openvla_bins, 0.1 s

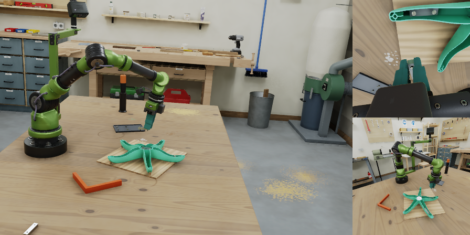R -123 37 1608, -27 90 35, -30 27 -92, 11. Camera 626, 7 -95 -30

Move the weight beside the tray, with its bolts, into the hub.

129 130 117 126 142 130 0
